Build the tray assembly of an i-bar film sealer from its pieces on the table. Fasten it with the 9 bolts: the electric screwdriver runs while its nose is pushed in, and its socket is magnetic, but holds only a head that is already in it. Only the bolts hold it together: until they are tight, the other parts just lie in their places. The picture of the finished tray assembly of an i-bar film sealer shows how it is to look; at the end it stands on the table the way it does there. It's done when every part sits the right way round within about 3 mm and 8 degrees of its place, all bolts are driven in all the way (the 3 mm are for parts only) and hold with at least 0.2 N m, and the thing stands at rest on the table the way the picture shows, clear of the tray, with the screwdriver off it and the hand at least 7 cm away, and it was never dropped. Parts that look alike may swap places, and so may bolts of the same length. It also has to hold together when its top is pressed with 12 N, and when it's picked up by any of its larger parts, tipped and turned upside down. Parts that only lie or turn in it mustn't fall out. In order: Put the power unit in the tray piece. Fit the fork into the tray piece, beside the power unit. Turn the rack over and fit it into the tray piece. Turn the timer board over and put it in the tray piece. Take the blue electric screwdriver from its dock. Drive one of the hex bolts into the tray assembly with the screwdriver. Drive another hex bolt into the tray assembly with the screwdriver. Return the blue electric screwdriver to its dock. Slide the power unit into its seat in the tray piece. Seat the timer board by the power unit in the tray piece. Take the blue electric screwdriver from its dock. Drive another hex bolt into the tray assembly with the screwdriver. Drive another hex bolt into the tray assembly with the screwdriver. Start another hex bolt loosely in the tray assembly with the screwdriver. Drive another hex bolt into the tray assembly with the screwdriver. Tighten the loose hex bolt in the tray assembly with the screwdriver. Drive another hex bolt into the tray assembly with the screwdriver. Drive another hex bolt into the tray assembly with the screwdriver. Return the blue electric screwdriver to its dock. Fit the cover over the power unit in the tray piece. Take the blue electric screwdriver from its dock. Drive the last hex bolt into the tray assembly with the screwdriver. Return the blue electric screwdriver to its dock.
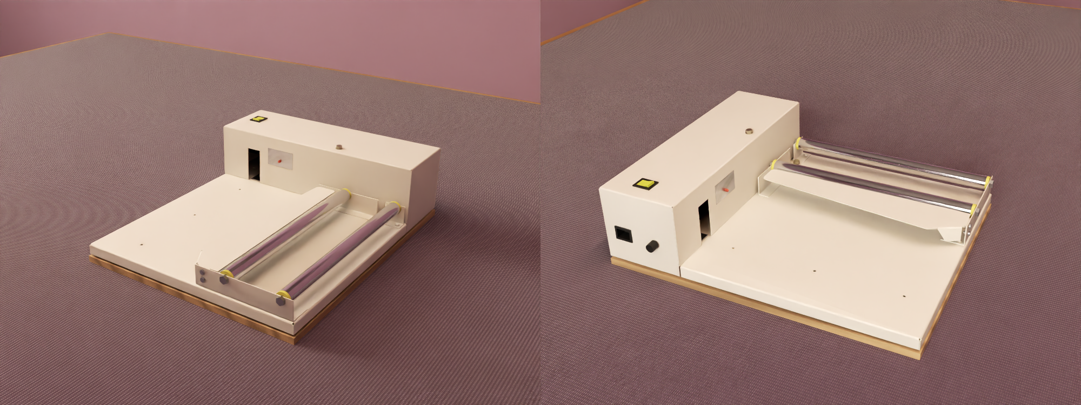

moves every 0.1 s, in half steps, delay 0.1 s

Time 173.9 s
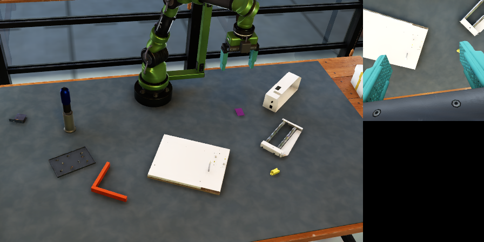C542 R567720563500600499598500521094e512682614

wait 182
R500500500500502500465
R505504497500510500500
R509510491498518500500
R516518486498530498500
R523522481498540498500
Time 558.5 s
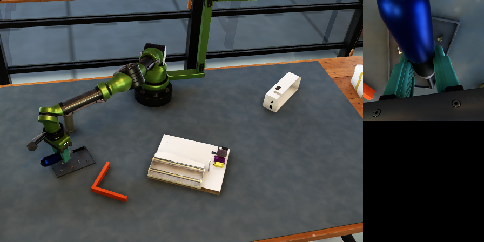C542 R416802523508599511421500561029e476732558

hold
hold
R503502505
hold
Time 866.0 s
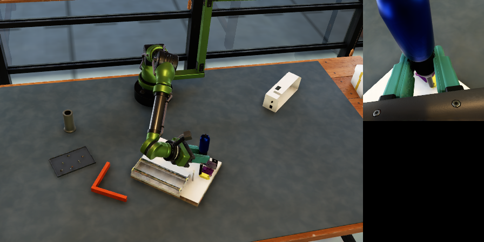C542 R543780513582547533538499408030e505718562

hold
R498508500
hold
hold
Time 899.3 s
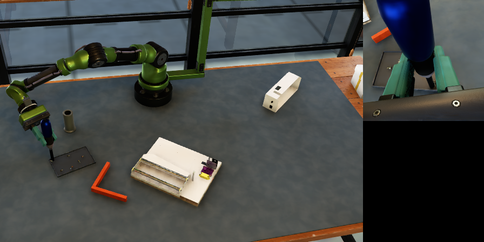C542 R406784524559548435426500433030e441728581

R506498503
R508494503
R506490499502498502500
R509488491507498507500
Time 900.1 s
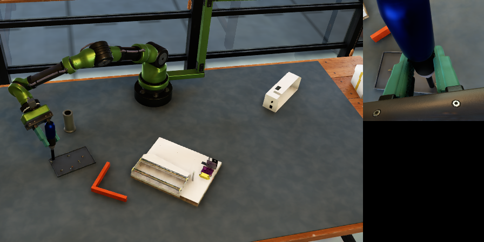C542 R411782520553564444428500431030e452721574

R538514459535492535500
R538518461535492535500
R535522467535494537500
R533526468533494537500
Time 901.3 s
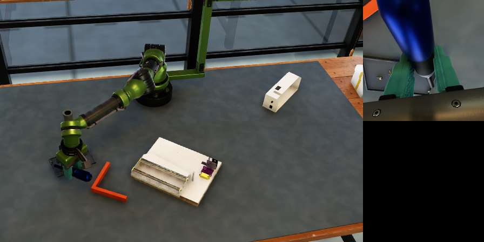C542 R428798501489599508438499421030e486736555

R500498500
hold
hold
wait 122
R497502506
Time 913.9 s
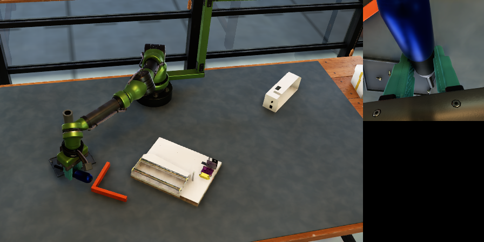C542 R428798501490599507438499421030e486736555

R494504511
R491506519
R486510524
R487510522
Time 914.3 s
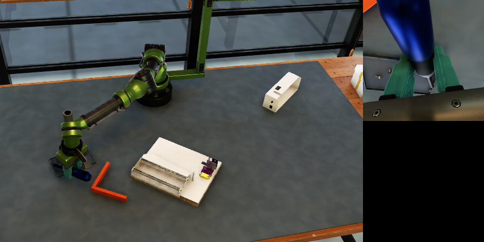C542 R426800505490599507438499421030e487735555

R490506517
R492504511
R495502507500500498500
R495502505
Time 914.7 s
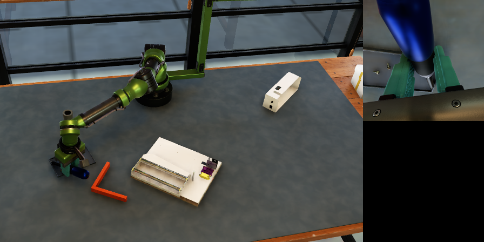C542 R424801508489599508438500421030e487734555

R495502503
R495504505
R495504505
R495504505
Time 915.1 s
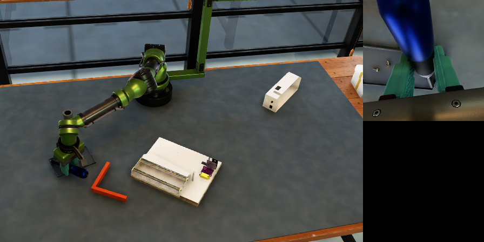C542 R423801509489599509438500422030e487734555

R495504505
R495504505
R495504505
R495504507
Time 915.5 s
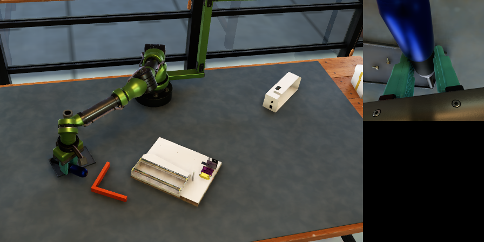C542 R423801510489599509438500421030e487734555

R495504509
R493504509
hold
hold
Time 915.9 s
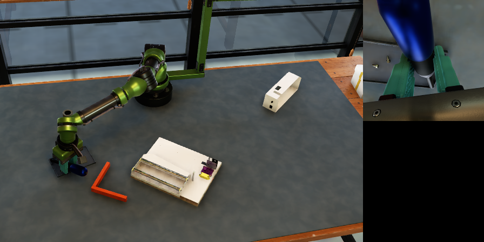C542 R422801511490599508439500421030e487733556

R495504507
R495504507500500500500
R495502505
hold
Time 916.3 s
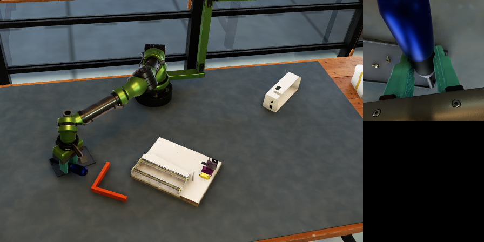C542 R423801511489599508439500421030e488733556

R495502503
R500500500e503508496
R503498494
R508496489
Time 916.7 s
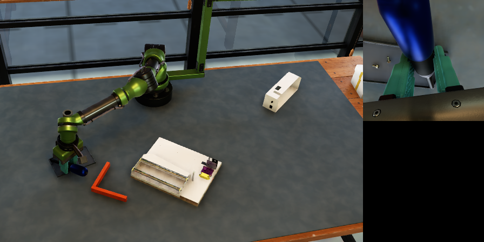C542 R423801511489599508439500421030e488734555

R512490484
R518488476
R518486472
R516488476
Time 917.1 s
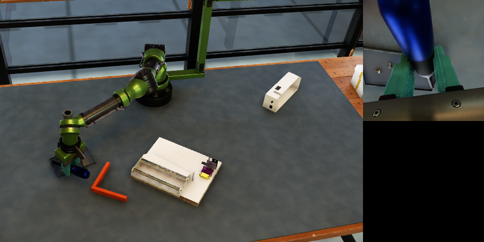C542 R426799506490599508439500421030e488735555

R509490481
hold
R502498498
hold
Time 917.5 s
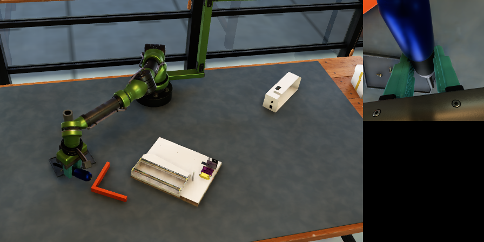C542 R428798503490599508439500421030e487736555

hold
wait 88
R500494500
R504486501500500498500
R512476502499498494500
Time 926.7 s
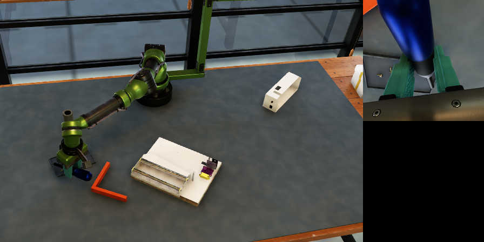C542 R428798504490599508439500421030e487735555

R524468501498498488500
R542462504495496479500
R562458507494492471500
R578460507491490462500
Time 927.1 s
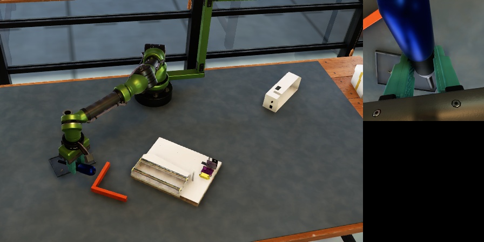C542 R435791504502600505441505419030e488727558

R590464507490490456500
R596464508491490452500
R598462508491488452500
R596462508492488454500e500472516
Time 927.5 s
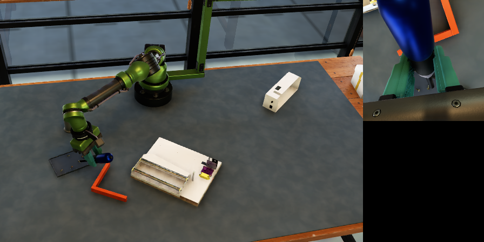C542 R455783506534594500452517414030e489718562

R594462505492486454500
R594464505492486456500
R594464505494486459500
R598464504493486461500
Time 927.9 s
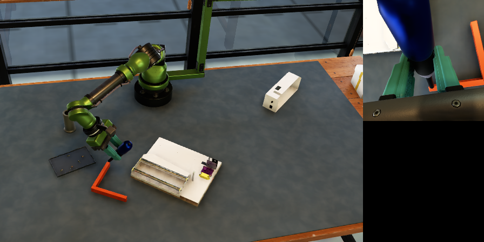C542 R475775508562578500468525409030e489712565

R598466504493486463500
R598470504493486465500
R595474501494486469500
R591478499493488475500e526498502
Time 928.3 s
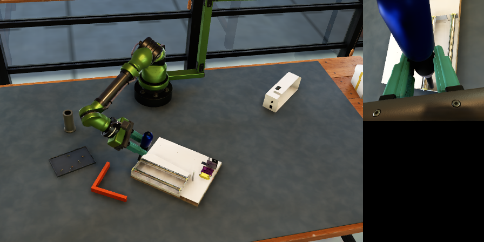C542 R497769509581559504485527405030e492709567

R591478499491488477500
R589482499489490480500
R589486497488492486500
R592492495487492490500
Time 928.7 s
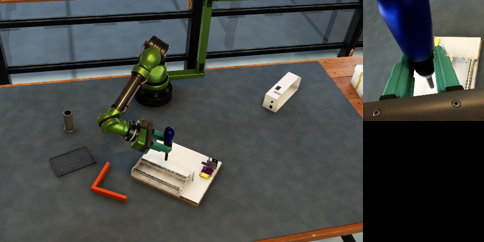C542 R517765509589546507497521402030e499708568

R590496493485492494500
R589498488484494500500
R587502486483496504500e557502510
R581510485483498504500
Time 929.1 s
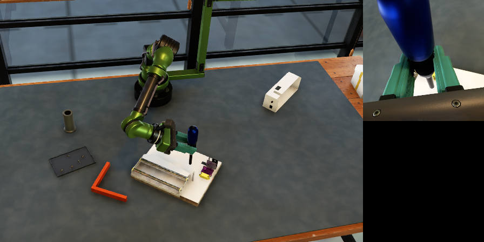C542 R537764507589544507503510401030e510708570

R566518489486498502500
R546524492490500503500
R525528493494500501500
R511530495
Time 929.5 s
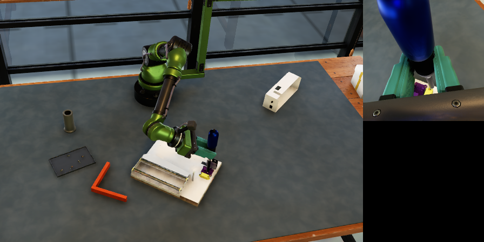C542 R550768505588547504504501400030e517711571

R504524499
R500516500
R500508502
hold
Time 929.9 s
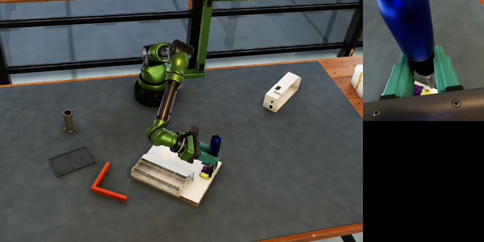C542 R551773504588547504505500400030e517712569

R500498500
hold
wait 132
R500500502
R499504506
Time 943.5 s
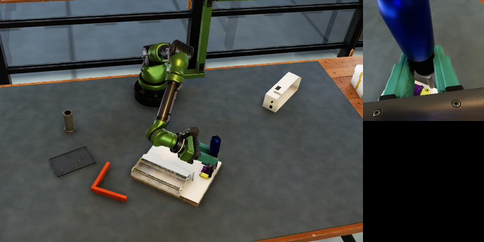C542 R551774505588547504505500400030e517712569

R501508508
R503510510
R503510510
R503510508
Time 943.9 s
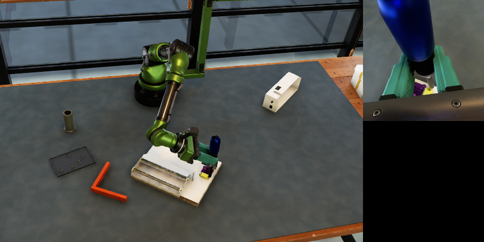C542 R551776507589546504504500400030e518712570

R501508504
R500506502500500502500
R498504500
R498504502
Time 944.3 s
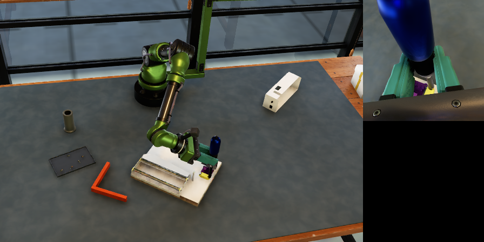C542 R552777507588547504505500400030e518712570

hold
R497500504
hold
R496500501
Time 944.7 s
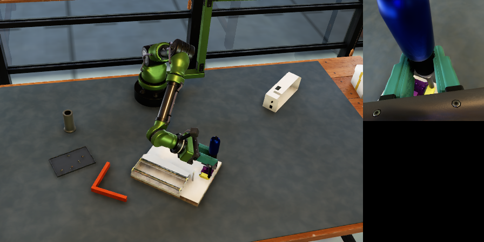C542 R551778508588547504504500400030e518712570

R496500499
R498502498
R501502496
R503500496
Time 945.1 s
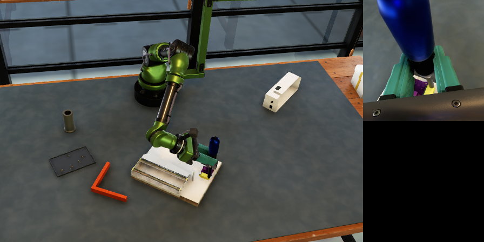C542 R551778508588547504505500400030e518712570

R502498500
R501498504
R497498504
R495498503
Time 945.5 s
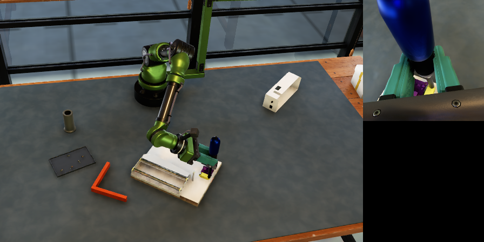C542 R551778508588547504505500400030e518712570

R496500501
R496500497
R498502498
R500502500
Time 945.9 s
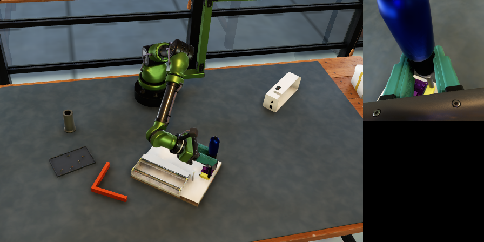C542 R551778508588547504505500400030e518712570

hold
hold
hold
hold
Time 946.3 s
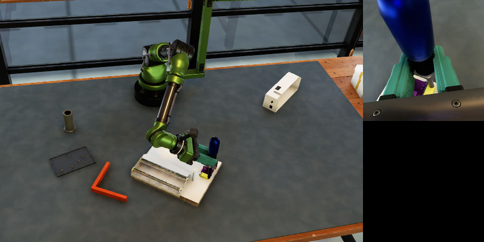C542 R551779508588547504505500400030e518712570

hold
hold
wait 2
R498502500
hold
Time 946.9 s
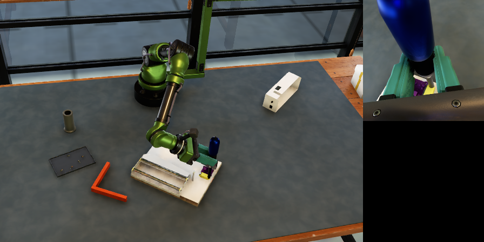C542 R551779508588547504505500400030e518712570

R500502500
hold
R498502502
hold
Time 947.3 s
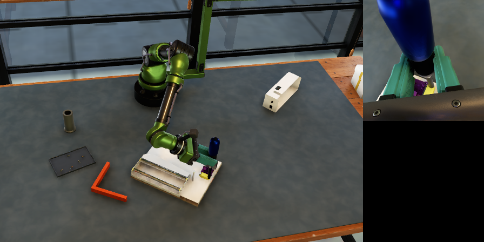C542 R551779508588547504505500400030e518712570

R498504500
hold
hold
hold
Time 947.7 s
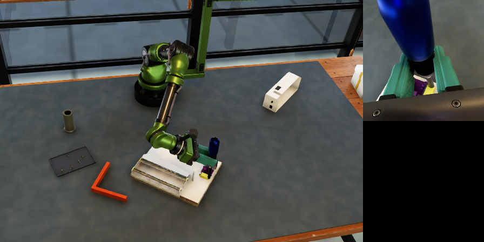C542 R551779508589546504505500400030e518712569

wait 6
R498506500
hold
R498508500
R498508502
R498510502
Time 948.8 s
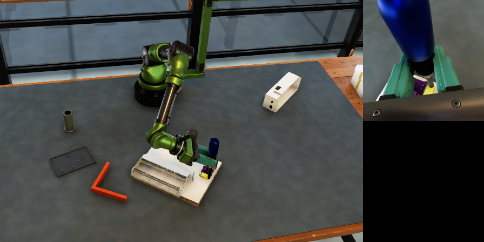C542 R551779508589546504505500400030e518713569

R498510502
hold
hold
hold
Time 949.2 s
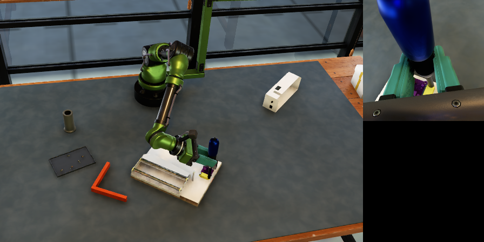C542 R551780508589546504505500400030e518713569

hold
R498508502
hold
hold
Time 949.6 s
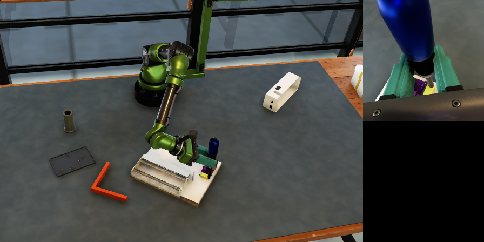C542 R551780508589546504505500400030e518713569

R498508502
hold
hold
R498510502
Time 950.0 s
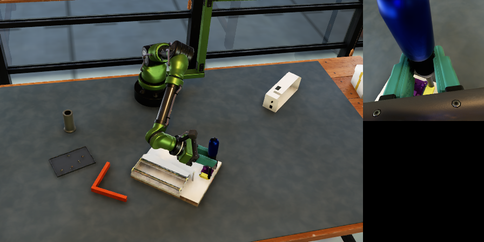C542 R551780508589546504505499400030e518713569

hold
hold
hold
hold
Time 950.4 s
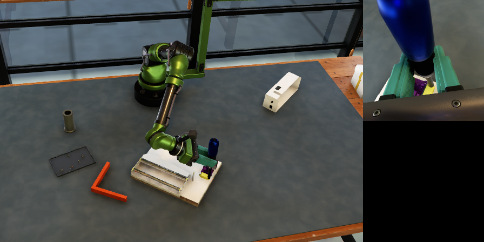C542 R551780508589546504505499400030e518713569

hold
hold
hold
R500510502
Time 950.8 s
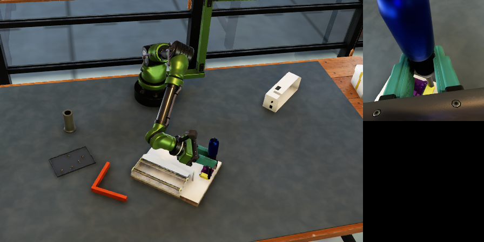C542 R551780508589546504505499400030e518713569

hold
hold
hold
hold
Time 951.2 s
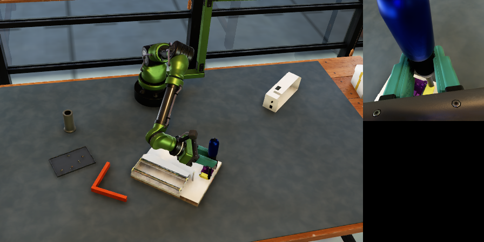C542 R551780508589546504504499400030e518713569

hold
R498508502
hold
hold
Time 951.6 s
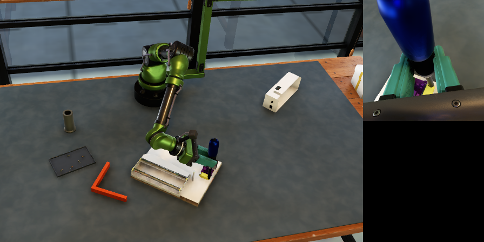C542 R551780508589546504505499400030e518713569

hold
hold
hold
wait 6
R500504502
